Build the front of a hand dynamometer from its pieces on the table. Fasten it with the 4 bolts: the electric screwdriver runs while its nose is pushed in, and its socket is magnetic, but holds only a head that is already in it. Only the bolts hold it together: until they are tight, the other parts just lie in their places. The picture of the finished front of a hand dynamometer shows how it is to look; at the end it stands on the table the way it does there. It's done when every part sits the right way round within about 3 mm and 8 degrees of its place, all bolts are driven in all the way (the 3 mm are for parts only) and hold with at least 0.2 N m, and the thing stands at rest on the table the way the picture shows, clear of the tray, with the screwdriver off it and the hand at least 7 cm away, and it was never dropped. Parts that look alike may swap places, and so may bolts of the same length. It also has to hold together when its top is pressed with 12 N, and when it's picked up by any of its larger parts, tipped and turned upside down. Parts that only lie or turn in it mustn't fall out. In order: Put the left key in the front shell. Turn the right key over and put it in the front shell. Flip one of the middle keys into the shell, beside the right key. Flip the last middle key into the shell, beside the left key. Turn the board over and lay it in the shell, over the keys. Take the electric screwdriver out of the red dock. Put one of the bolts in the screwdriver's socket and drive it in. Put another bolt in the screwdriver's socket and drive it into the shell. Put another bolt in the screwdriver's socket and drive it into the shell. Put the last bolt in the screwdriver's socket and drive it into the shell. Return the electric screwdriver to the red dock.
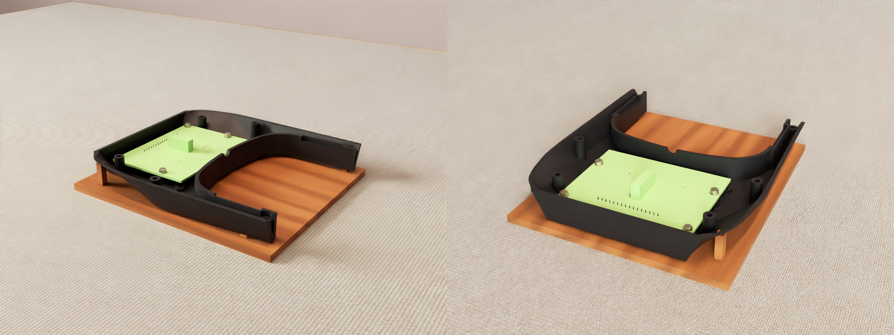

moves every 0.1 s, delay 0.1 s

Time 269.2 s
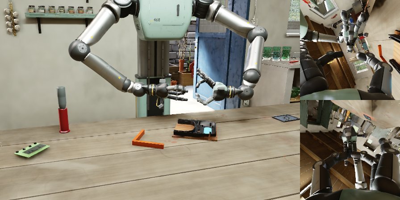C515 R541576559599501485512550586006t500487629i523578645m500510631r477578645e414526555 L552575557401500515493587451030t500525629i523397629m500477631r477397629e640510601

L482499504
L488499503
hold
L498499501
hold
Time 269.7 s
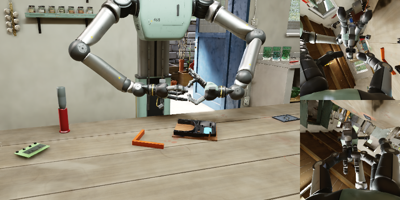C515 R541576559599501485512550586006t500487629i523578645m500510631r477578645e414526555 L544575558401500515493587451030t500525629i523397629m500477631r477397629e638513601

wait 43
Lt500496500m500503500
L499500501t500493500m500505500
Lm500505500
L498500501500500501500t500496500m500505500
L497499502t500498500m500505500
L497499502t500498500
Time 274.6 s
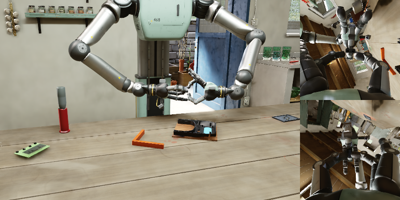C515 R541576559599501485512550586006t500487629i523578645m500510631r477578645e414526555 L543575558401500515493587451020t500519629i523397629m500481631r477397629e638514601

L498499501t500497500
L497500501t500500499m500503498
L496500502t500498498i500503503m500506497r500502502
L497499502t500496497i500506505m500509495r500506505
L498499501i500506505r500508507
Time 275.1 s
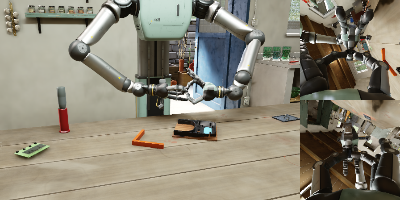C515 R541576559599501485512550586006t500487629i523578645m500510631r477578645e414526555 L542576558401499515492587451012t500517629i523398629m500487630r477397629e638514601

Lt500500501i500498498m500496502r500498498
Lt500501502r500496496
L499499501
Lr500496496
Lm500498501r500498498
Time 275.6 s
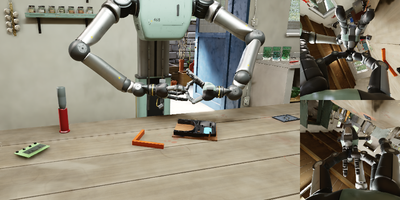C515 R541576559599501485512550586006t500487629i523578645m500510631r477578645e414526555 L541575558401499515492587451010t500515628i523398630m500488630r477401632e638514601

Lt500501501
hold
Lt500504501m500496501r500498498
Rm500489494 L500500501t500509501m500491501r500495496
Lt500514502m500487501
L500499501t500513501m500485501
Lt500509500m500493500
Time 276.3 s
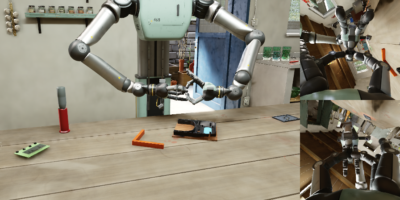C515 R541576559599501485512550586006t500487629i523578645m500510631r477578645e414526555 L541576558401499515492587451024t500521629i523398629m500480631r477401632e638514601

Lt500503500m500499500r500498498
Lt500500499
L498499501t500499500
Lr500498498
L498500501r500497497
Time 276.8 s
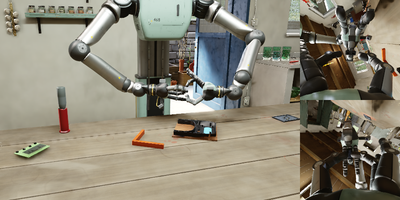C515 R541576559599501485512550586006t500487629i523578645m500510631r477578645e414526555 L541575558401499515492587451037t500528629i523398629m500473631r477399631e638514601

L498500501t500499500
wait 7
L500499501
hold
L501499501
hold
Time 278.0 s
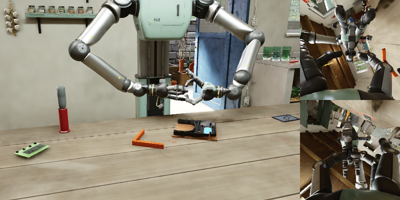C515 R541576559599501485512550586006t500487629i523578645m500510631r477578645e414526555 L541575558401499515492587451036t500527629i523398629m500474631r477399631e637515601

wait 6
L499499501
hold
hold
hold
hold
hold
Rm500489493
hold
hold
Lt500498500m500503499r500498498
Lt500495500m500506499
Lt500492500m500509500
Lt500490500m500507500
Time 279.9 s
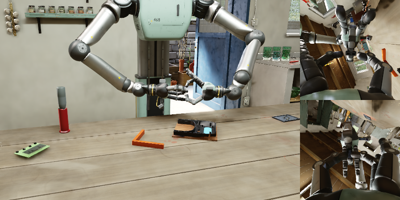C515 R541576559599501485512550586006t500487629i523578645m500510631r477578645e414526555 L541575558401499515492587451030t500525629i523398629m500477630r477400632e638514601

Lt500500499i500501501m500502499r500498498
L499499501t500500499i500506505m500502498r500501501
Lt500499498m500503498r500503503
Li500506505r500504503
Li500506505m500503500r500504503
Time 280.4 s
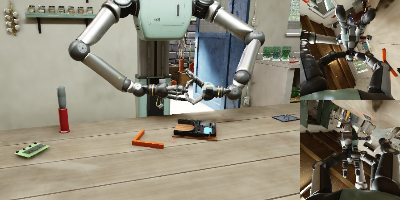C515 R541576559599501485512550586006t500487629i523578645m500510631r477578645e414526555 L541575558401499515492587451021t500521628i523402633m500483629r477402634e638514601

Li500507505r500503502
Lt500497500r500504503
Lt500497499m500503499r500504503
Li500503502r500504503
Lt500497499i500503502r500502501
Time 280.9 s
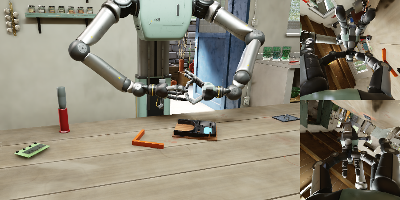C515 R541576559599501485512550586006t500487629i523578645m500510631r477578645e414526555 L541575558401499515492587451020t500521629i523410639m500483630r477407637e638514601

Li500503502
hold
Rm500490494 Lr500502501
Rt500503499m500495498 Lr500503502
Rt500499500m500500501 Lr500503502
Rm500501500
Lm500504499
Rt500498500m500502500 Lr500501500
Rt500497500m500503500
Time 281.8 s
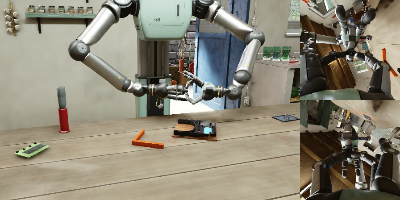C515 R541576559599501485512550586007t500486629i523578645m500510631r477578645e414526555 L541575558401499515492587451020t500521629i523413641m500483630r477413641e638514601

Rt500493500i500505498m500507500r500505498
Rt500495500i500514492r500514492 Lm500504498
Rt500498500i500516491r500519489
Ri500513492r500517489
Ri500513491r500512491
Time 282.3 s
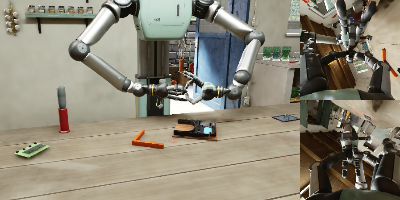C515 R541576559599501485512550586019t500481629i523588640m500517631r477589639e414526555 L540575558401499515492587451020t500521629i523413641m500483630r477414641e638514601

Ri500509493
Ri500507494r500504496
hold
hold
Ri500503497m500499499
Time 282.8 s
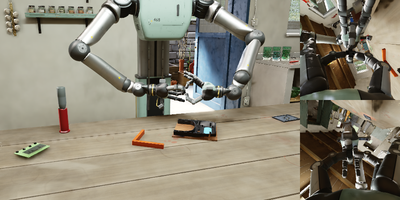C515 R541576559599501485512550586019t500481629i523601631m500518631r477599633e414526555 L540575558401499515492587451020t500521629i523413641m500483630r477414641e638514601

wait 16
Lm500505497
hold
hold
R499499501 Lt500497499
R493499502 L503500500i500501501r500501501
